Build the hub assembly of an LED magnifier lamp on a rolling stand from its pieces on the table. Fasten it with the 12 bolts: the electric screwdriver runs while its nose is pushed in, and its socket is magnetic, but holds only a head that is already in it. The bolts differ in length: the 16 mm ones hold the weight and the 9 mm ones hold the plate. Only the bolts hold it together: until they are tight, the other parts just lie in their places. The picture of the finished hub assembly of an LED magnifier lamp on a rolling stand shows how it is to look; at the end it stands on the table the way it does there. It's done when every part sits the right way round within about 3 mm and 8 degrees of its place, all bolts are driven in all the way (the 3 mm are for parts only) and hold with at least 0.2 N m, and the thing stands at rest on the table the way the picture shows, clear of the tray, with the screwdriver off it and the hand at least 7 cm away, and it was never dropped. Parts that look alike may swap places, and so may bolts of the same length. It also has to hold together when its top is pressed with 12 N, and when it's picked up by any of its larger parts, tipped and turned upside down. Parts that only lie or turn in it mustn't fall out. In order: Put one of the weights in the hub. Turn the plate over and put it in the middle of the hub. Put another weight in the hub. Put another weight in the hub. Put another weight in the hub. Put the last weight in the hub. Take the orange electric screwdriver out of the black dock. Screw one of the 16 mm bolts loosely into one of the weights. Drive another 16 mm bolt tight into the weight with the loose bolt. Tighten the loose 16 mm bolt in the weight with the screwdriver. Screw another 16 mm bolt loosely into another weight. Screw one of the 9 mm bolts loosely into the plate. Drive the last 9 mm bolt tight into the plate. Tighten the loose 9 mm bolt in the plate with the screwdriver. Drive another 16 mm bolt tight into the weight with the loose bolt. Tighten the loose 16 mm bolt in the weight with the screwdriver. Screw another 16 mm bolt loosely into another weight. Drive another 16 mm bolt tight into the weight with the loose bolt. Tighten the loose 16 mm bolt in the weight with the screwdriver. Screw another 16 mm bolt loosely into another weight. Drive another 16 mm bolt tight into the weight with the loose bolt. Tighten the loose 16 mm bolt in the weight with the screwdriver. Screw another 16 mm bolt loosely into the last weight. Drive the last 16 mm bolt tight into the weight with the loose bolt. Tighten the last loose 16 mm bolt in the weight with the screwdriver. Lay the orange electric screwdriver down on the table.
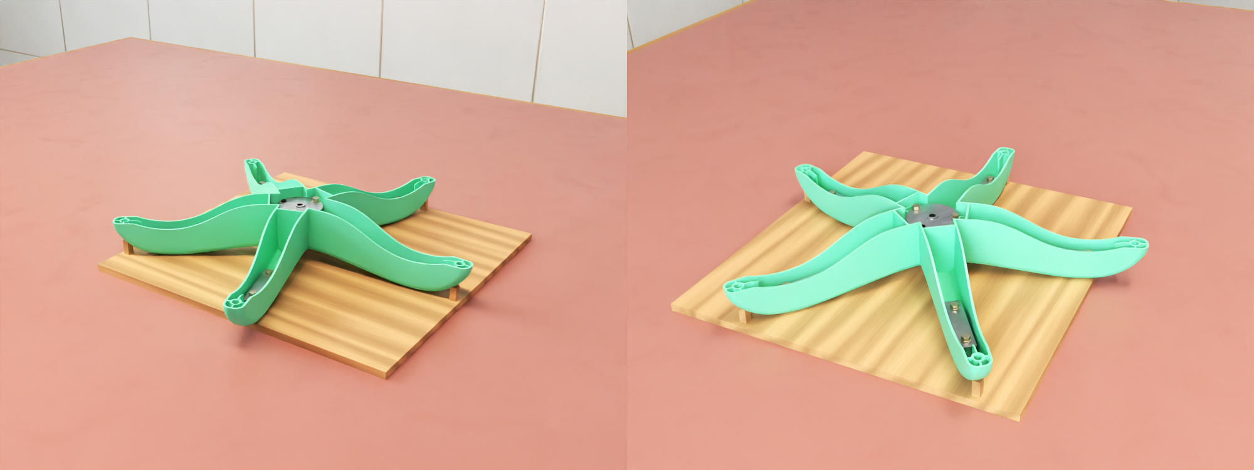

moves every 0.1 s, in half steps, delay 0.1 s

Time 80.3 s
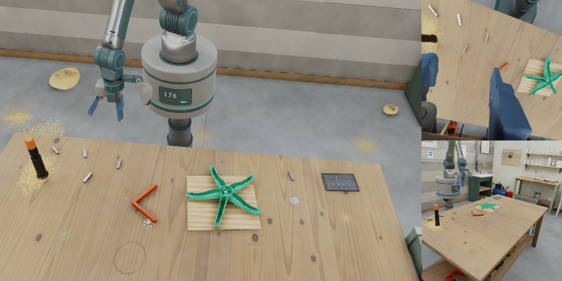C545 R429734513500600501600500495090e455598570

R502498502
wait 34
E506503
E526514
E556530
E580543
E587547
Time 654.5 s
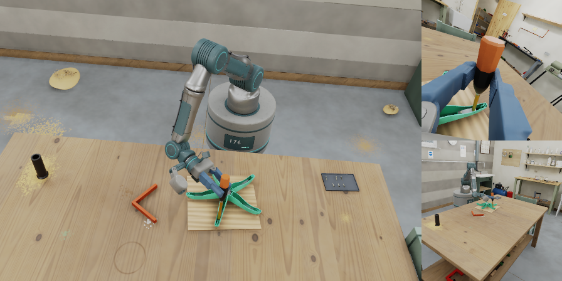C545 R528776464569515430432482429031e510685550

R509502529478498504500
R505500519485498504500
R504496509
R503490506
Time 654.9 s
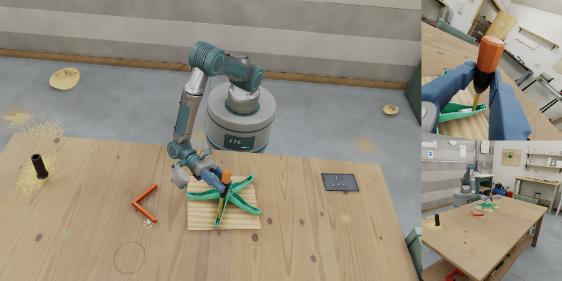C545 R530777470569506428433468433031e508687549

R503482506
R503474508
R503470506
R502470502506500497500
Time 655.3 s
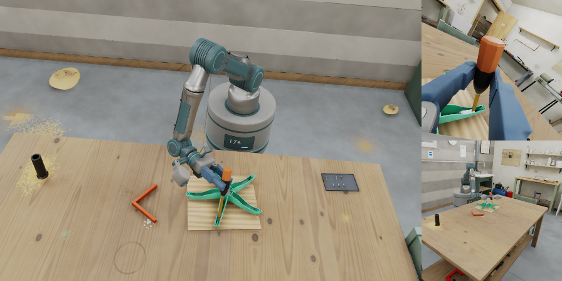C545 R530774470570506428433468433031e509685551

R501472494515500494500
R500478490521500494500
R501484487523500494500
R500490487525500494500
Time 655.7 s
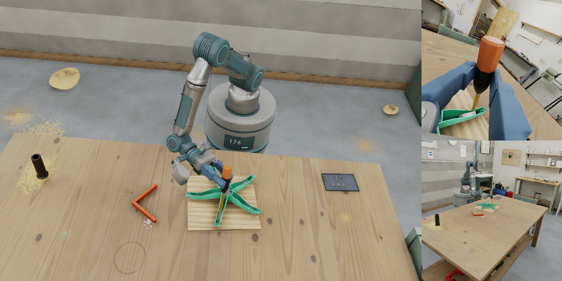C545 R530769469570511429433478430031e511680554

R499494487526500494500
R499500489526500493500
R500504488525500494500
R501504492519500496500
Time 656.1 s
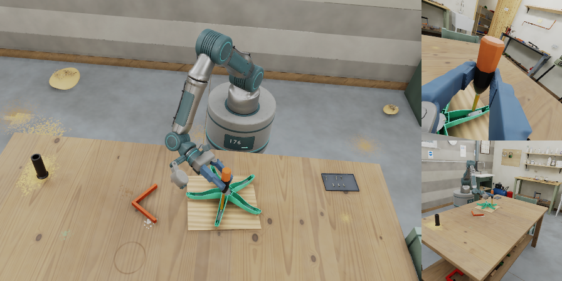C545 R529770466571521433432495427031e514678555

R502502496
R501498501503502500500
hold
R503496503500500500500
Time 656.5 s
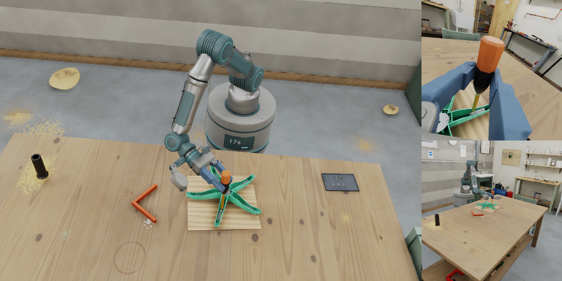C545 R529770465571525434432500427031e514678555

hold
hold
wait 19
R498500504
R498504504
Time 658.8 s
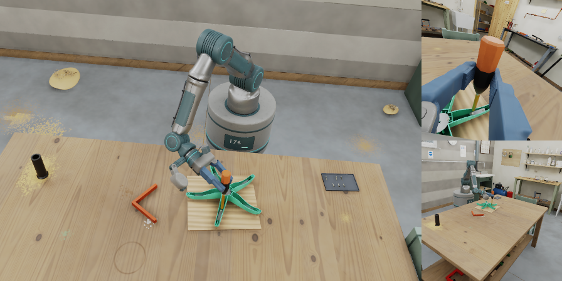C545 R529771465571525434432500427031e514678555

R498506504
R501508501
R501510501
R501510501
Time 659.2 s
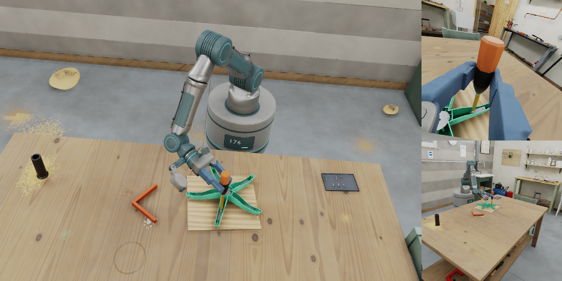C545 R529772465571525434432500427031e513679554

R501506501
R503504503
R503504503
hold
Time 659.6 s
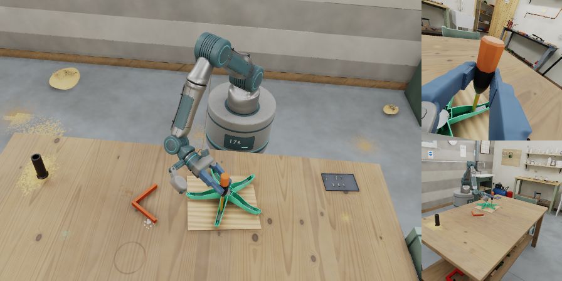C545 R529774465571525434432500427031e513680553

R500500503
R500500503
R501502501
hold
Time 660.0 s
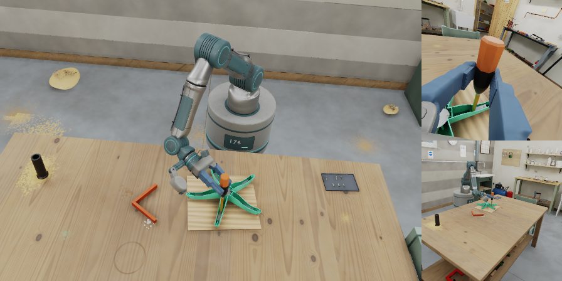C545 R529776465571525434432500427031e512681553

R501502501
R501502501500500500500
R501502501
R504502502
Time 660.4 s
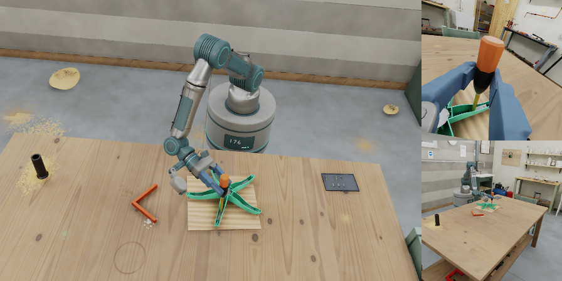C545 R528776465571524434432501427031e512681552

hold
R504502502
R503504503
hold
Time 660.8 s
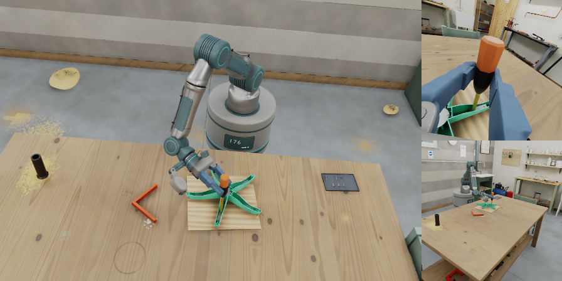C545 R529776465571525434432501427031e512682552

R504502502
R504502502
hold
hold
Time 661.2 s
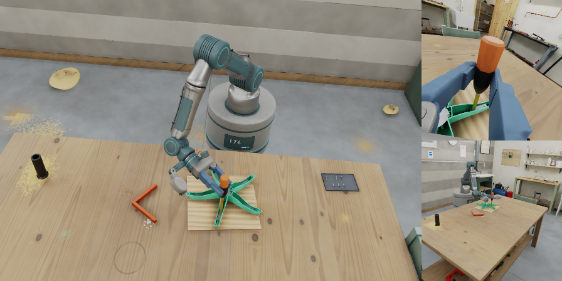C545 R529777465571525434432501427031e512682552

hold
R504502502
hold
R504502502
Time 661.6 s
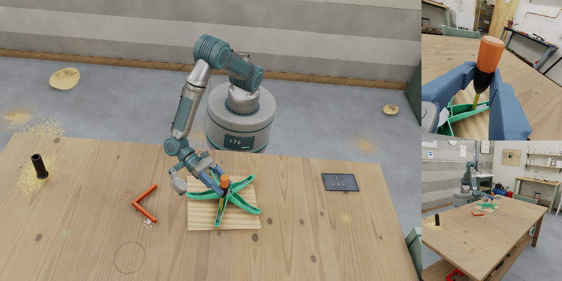C545 R529777465571525434432501427031e512682552

hold
hold
R503502503
hold
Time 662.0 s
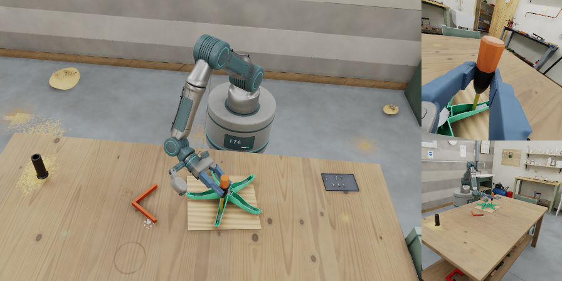C545 R529777465571525434432501427031e512682552

hold
R504502502
hold
hold
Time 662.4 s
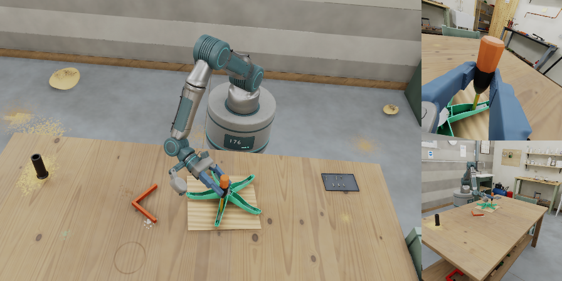C545 R529777465571525434432501427031e512682552

hold
hold
hold
hold
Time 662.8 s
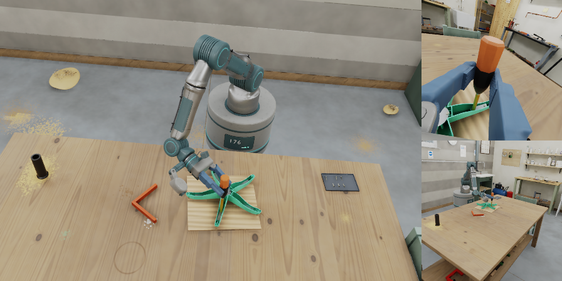C545 R529777465572525435432500426031e512682552

hold
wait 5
R501498501
R501496504497500500500
R505496514489500503500
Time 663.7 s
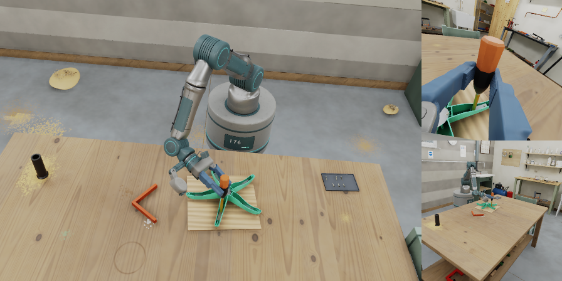C545 R529777465571524434432501427031e512682552

R509496527480500505500
R513496536473500508500
R512498539470500508500
R512500537471498507500
